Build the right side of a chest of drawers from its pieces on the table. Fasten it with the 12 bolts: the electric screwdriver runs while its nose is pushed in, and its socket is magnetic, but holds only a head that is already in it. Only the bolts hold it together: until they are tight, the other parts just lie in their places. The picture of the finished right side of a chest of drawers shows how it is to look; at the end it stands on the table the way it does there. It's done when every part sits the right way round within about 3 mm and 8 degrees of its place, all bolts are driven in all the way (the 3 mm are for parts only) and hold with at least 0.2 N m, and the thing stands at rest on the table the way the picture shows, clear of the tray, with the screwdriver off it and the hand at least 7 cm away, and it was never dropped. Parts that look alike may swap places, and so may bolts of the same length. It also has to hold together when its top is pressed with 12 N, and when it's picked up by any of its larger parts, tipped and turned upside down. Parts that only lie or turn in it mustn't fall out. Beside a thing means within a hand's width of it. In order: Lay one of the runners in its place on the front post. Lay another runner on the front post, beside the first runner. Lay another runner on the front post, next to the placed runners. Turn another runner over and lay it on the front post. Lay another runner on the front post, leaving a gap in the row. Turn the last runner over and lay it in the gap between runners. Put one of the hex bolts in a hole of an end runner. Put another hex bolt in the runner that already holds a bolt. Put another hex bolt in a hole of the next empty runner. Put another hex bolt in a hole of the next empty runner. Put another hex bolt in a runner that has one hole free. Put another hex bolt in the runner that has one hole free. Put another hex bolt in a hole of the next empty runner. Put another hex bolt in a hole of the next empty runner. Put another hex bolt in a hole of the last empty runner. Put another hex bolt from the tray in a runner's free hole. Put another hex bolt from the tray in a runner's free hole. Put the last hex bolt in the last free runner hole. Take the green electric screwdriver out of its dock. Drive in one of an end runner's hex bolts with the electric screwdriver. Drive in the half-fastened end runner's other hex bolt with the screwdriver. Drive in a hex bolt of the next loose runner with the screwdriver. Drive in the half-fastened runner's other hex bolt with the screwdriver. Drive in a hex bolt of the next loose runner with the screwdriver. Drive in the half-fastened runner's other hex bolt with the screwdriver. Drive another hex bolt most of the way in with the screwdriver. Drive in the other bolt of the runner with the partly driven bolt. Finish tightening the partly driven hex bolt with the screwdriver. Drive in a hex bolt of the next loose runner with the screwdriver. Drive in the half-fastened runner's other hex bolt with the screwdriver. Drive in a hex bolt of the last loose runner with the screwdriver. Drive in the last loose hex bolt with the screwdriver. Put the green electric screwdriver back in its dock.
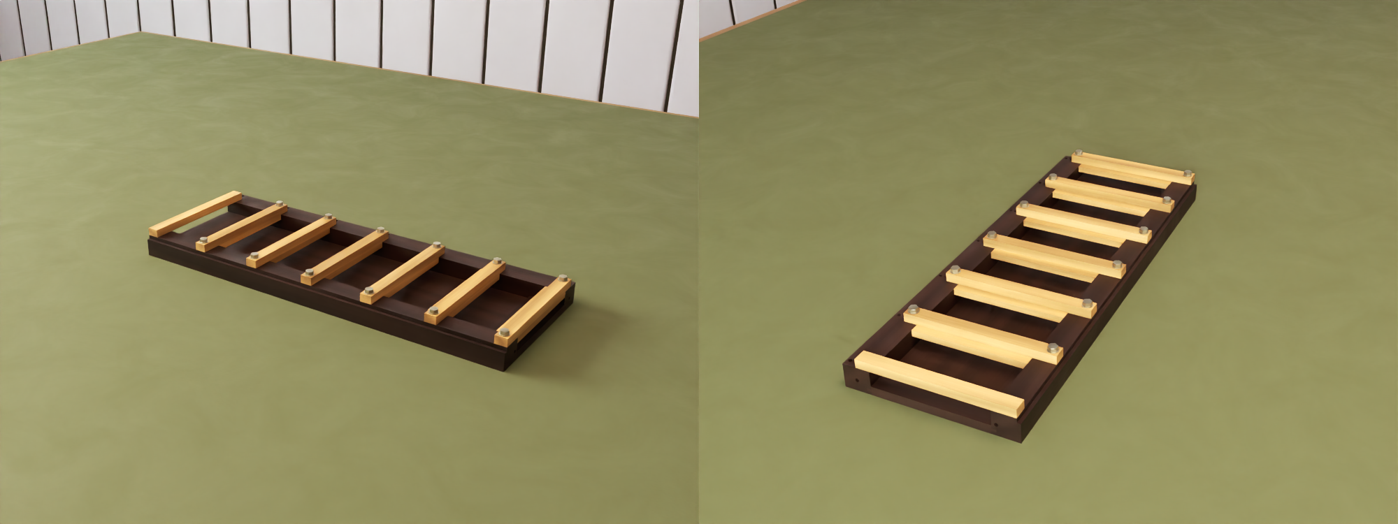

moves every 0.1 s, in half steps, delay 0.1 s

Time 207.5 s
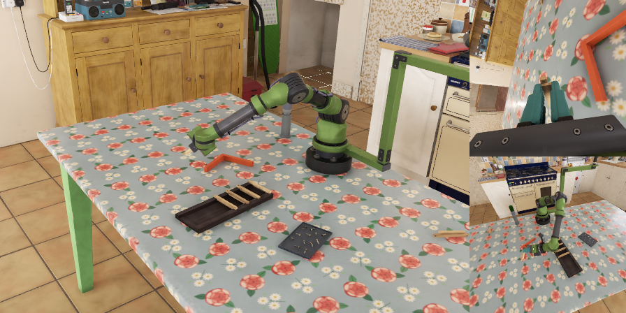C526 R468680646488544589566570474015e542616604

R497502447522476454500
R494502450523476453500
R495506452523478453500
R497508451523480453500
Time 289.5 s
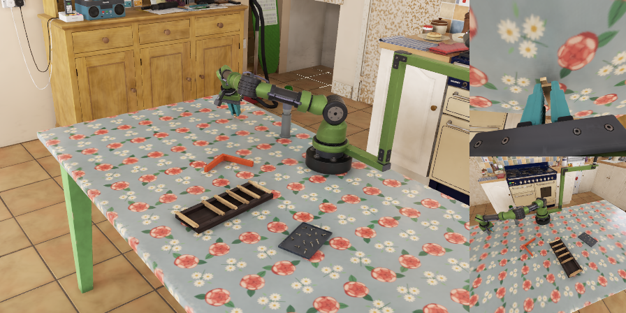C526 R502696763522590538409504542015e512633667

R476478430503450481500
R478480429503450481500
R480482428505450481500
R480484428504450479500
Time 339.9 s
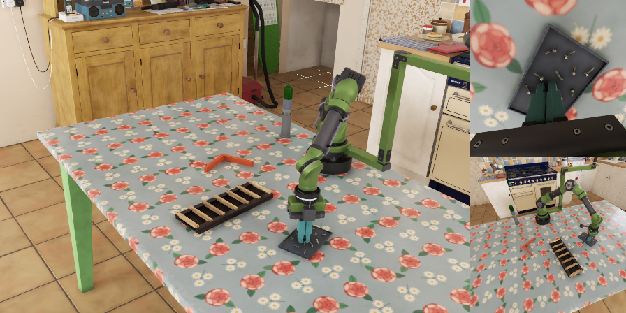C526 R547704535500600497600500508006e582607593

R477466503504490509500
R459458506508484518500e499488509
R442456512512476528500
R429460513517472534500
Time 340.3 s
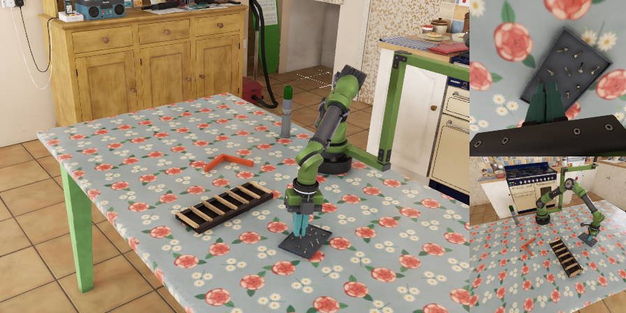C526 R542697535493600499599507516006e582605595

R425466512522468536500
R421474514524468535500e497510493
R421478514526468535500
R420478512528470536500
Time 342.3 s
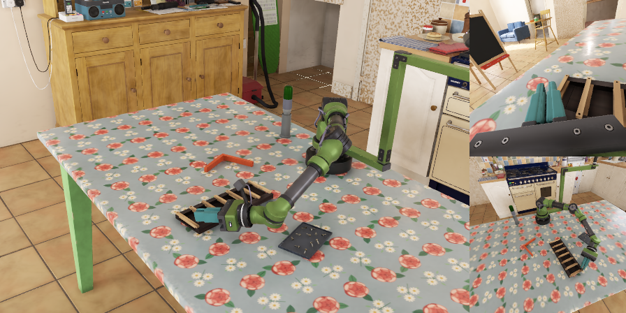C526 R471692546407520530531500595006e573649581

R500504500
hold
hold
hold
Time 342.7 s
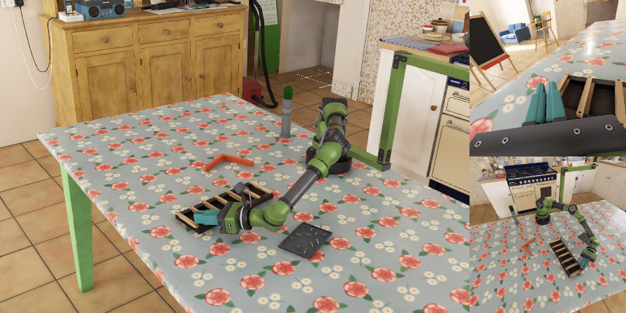C526 R471693546407519530531500595006e573650581

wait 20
R499502498
R499504498
R497506499
hold
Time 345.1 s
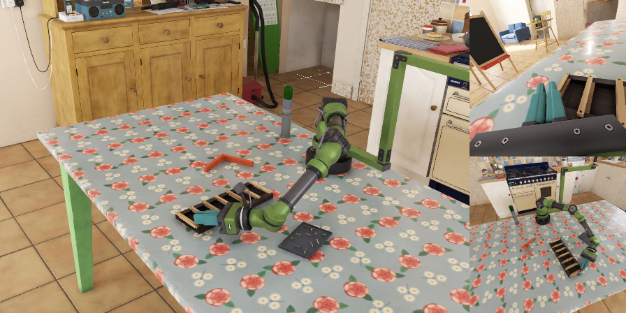C526 R471693546407519530531500595006e572650581

R500504500
hold
R500504500
R501504502
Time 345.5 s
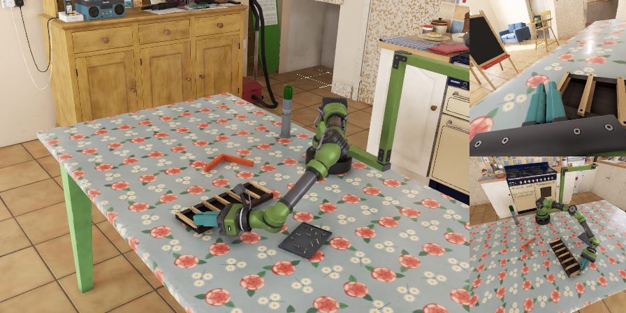C526 R470694546407519530531500595006e572651581

R501504502
hold
hold
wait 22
R500504500
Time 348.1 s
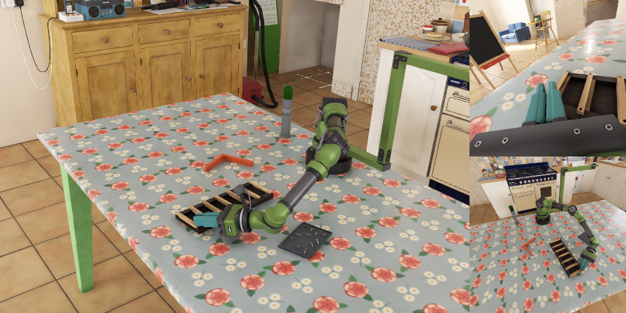C526 R471694546407519530531500595006e572652581

R500506500
R500506500
hold
hold
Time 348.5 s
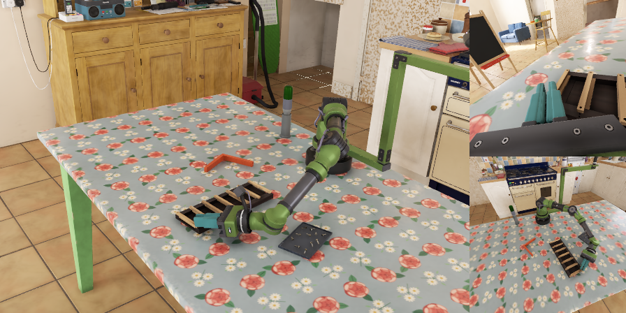C526 R471695546407519530531500595006e572652581

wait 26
R500502500500500500515
hold
R500502500499500498507
hold
hold
hold
hold
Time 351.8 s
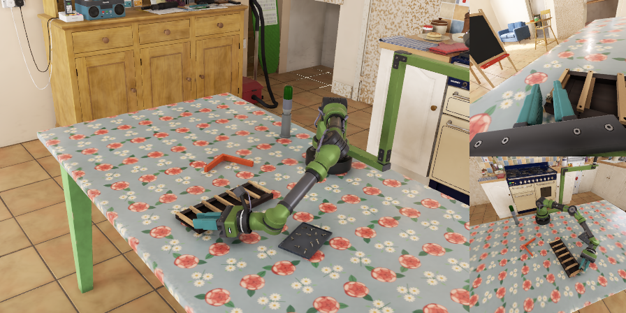C526 R471696546407520530531500595021e572652581

hold
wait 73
R500498500
R502490499498500501500
R506480498492502501500
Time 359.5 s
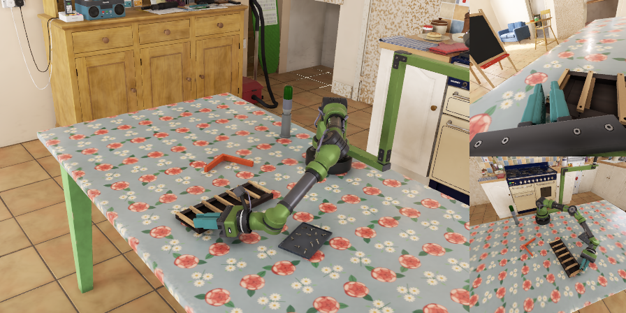C526 R471695546407520530531500595013e572652581

R514474496482506503500
R524472494469510504500
R533476490457514507500
R537478491449516509500
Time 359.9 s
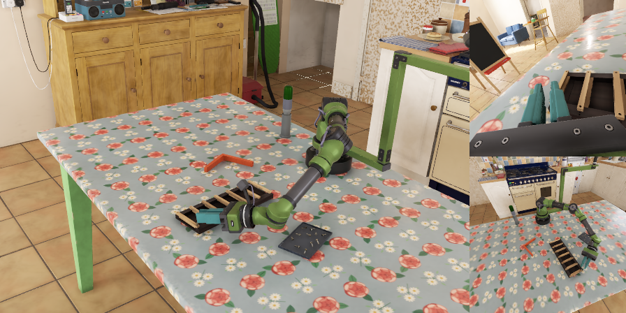C526 R474691545407522531534513593013e574648581

R541482489447518509500
R541484489446520510500
R544488490446522512500
R544490492448522511500
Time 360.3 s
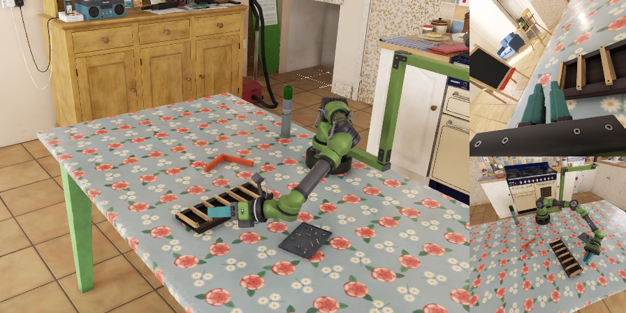C526 R482686543410528533543549575013e579643581

R543492493448524511500
R541494494448524511500
R541494494448526511500
R541496494449526513500
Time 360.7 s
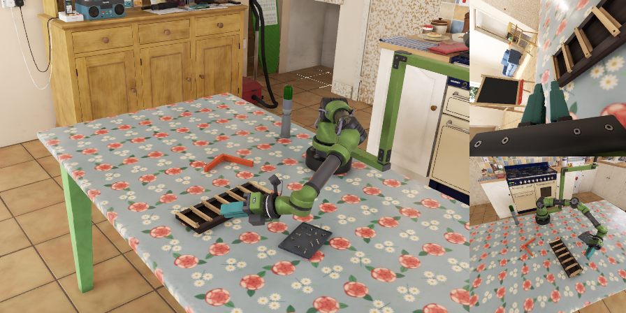C526 R491685541414535536548577542013e584640581

R542496495452528514500e510486502
R542496497452528514500e500476504
R542496497452530514500e496470506
R542498497452530514500e496472506
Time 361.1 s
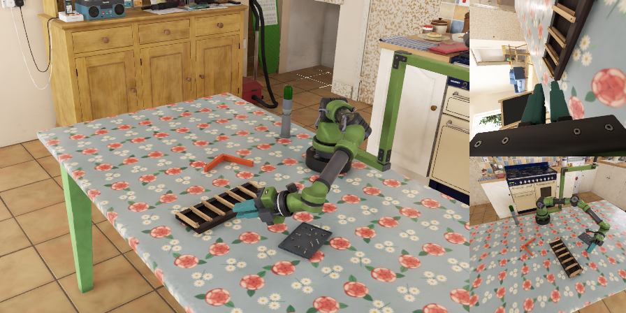C526 R501684540418541539544590500013e586637581

R540500498452530514500e493474505
R539502501452532516500e493478505
R539502501454534515500e495484504
R541502500455534517500e500486504
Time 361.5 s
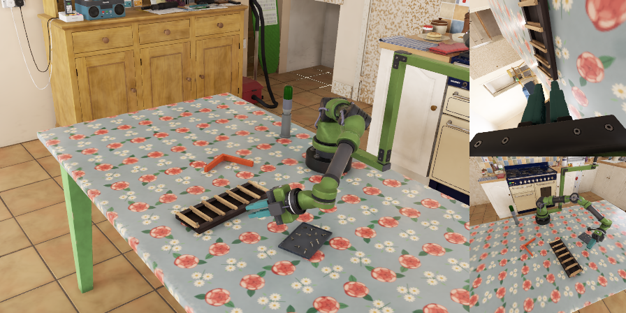C526 R510684540422547542530586459013e585631582

R543504503455536517500e498482505
R544508505457536516500e496482506
R543508503458536518500
R544508501458538520500e501494502
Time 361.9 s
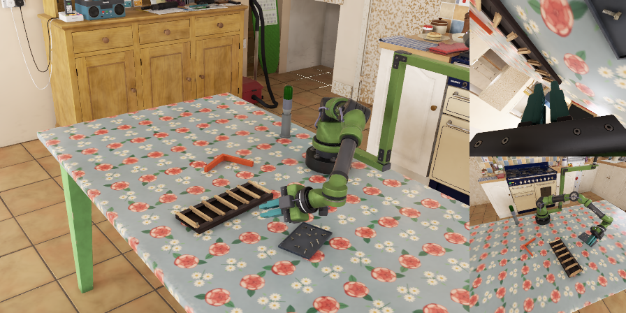C526 R519685541428552545506569428013e585628583

R546512500460538519500
R544512501460538519500e500498500
R548516501460540519500
R547518504462540518500e500500500
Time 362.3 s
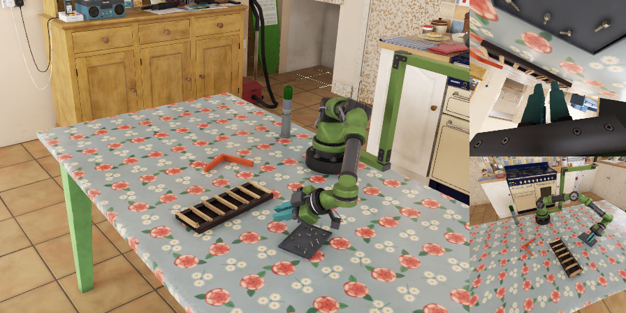C526 R529687541433557548475543413013e586627584

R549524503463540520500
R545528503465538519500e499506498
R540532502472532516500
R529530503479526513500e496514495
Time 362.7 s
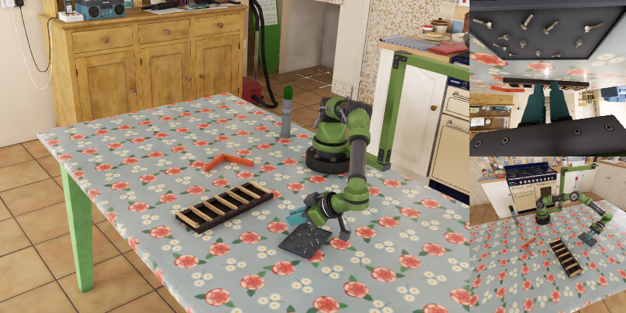C526 R539692541439561550445513417013e587627583

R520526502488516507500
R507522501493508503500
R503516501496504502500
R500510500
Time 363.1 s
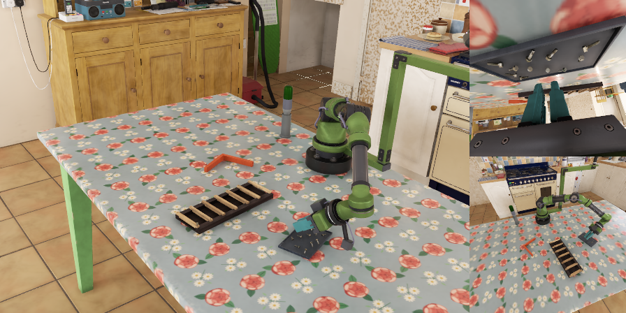C526 R543697542442563552434501425013e586630583

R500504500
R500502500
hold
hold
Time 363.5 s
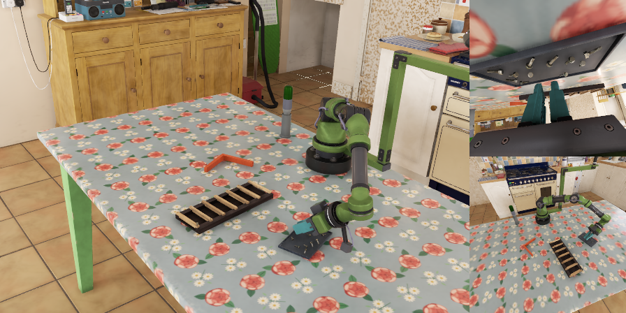C526 R543699542442563552433500425013e586631582

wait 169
R500498500
R500492500499496498500
R501486502498492496500
R501484506498482494500
R501484508497470493500e493426529
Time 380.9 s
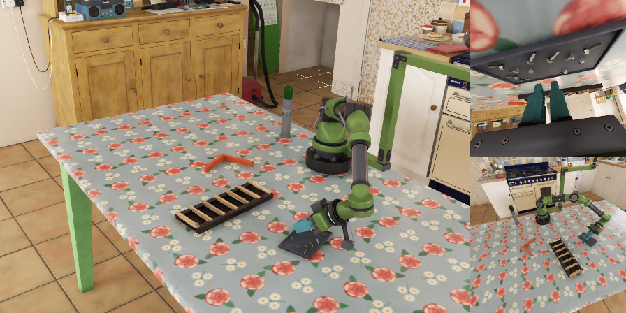C526 R544697542441564550436501424013e586628583

R505486511494458492500
R507490512494450492500e490412548
R512496512495444493500
R513500514497444499500
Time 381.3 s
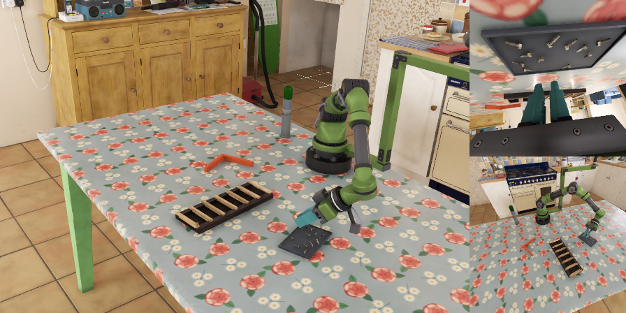C526 R544694544434569529461501408013e585610591

R511502515498444505500
R513506514499446509500e506460534
R512510512501456508500e496476521
R508512509501466508500
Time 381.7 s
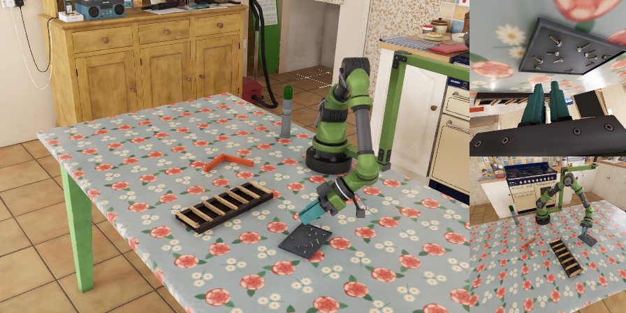C526 R547695547426567498502499400013e586598600

R505514507501478508500
R504514505501486506500e496504495
R501512502
R498508501500498500500e488506497
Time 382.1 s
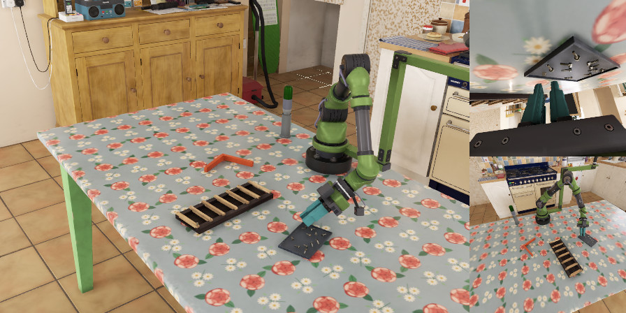C526 R549698549424563484521500402013e586597601

hold
R501502502
hold
hold
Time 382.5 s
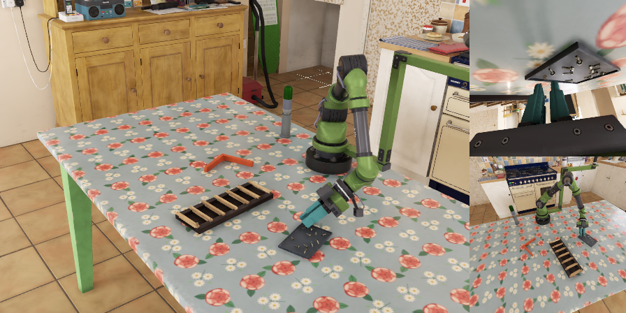C526 R548699549424563483522500402013e584598601

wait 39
R500506500
R500512500
R500514500
R503512501
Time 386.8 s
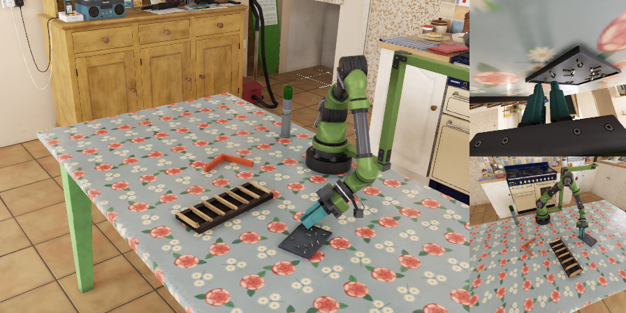C526 R548700549424563483522500402013e584598600

R503508501
hold
hold
R500502500500500500487
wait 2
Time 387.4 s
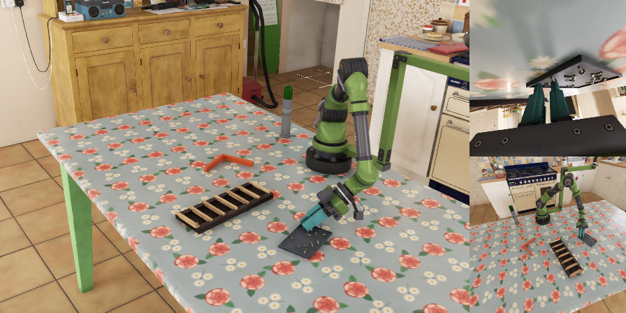C526 R549701549424563483522500402013e585599599

hold
hold
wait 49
R497496499
R496488500
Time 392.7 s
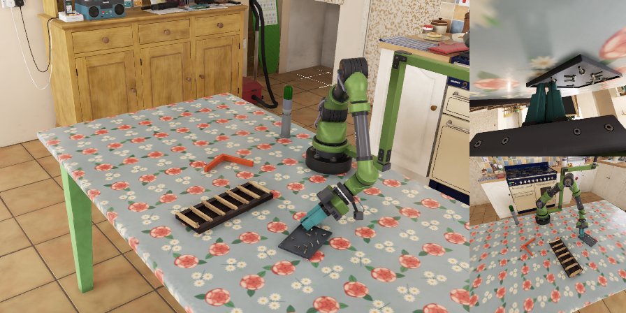C526 R549701549424563483522500402006e585599599

R488474503494502496500
R474462505490506491500
R456456508482510484500
R439456515475514478500
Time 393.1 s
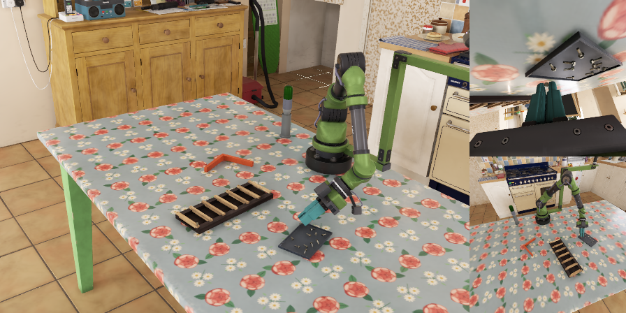C526 R546696550426565482520495402006e582595603

R427462518471520473500
R422470516470522471500
R421476514470522469500
R421478514471522469500
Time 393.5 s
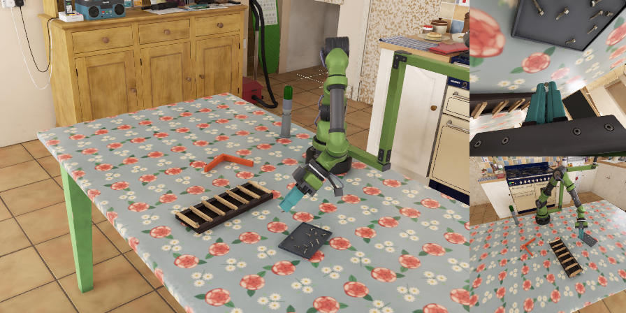C526 R531688553437574477503474404006e573587616

R421480514471524469500
R421486514472526466500
R420490512474526465500
R419494513474526465500
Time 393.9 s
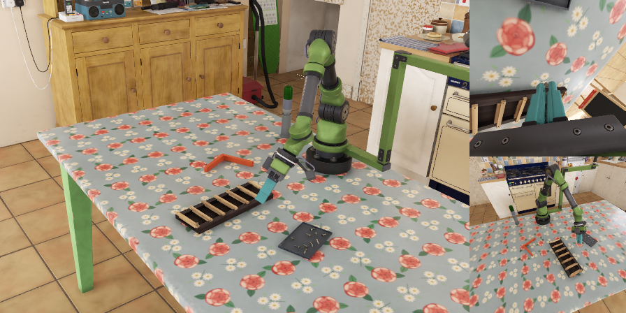C526 R514684555452583471478456413006e563584625

R419496513476528465500
R419500515478528464500
R419502515481528465500
R421502514482528464500
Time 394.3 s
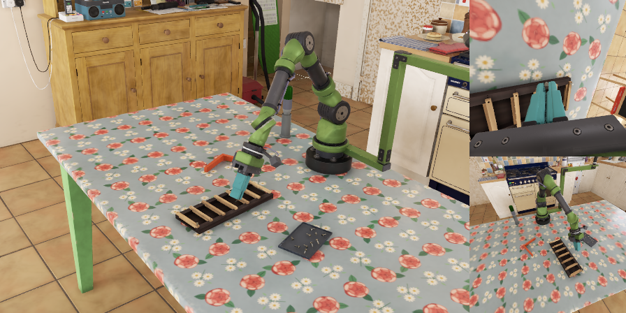C526 R497683558468588465449452429006e546589634

R423504513484530461500e420558543
R424508515484530461500
R423512518485530461500
R424514515488528462500
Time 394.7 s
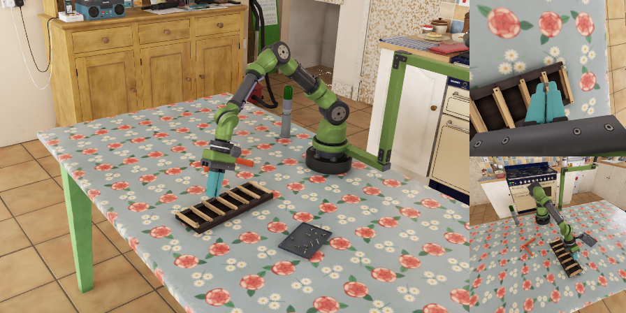C526 R480684561485590459423463448006e529601642

R426520514490528461500
R427528514491528463500
R437532510492524466500
R451532508495518474500
